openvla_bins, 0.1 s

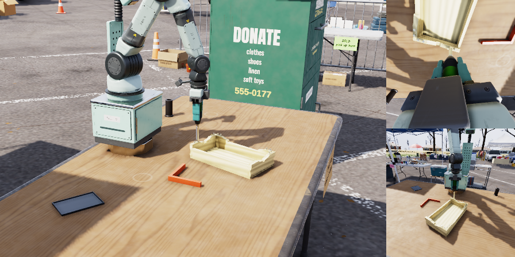R 19 -52 1901, -2 94 34, -24 32 -91, 33. Camera 770, 2 -94 -34

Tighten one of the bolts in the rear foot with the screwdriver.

128 129 128 128 128 128 0
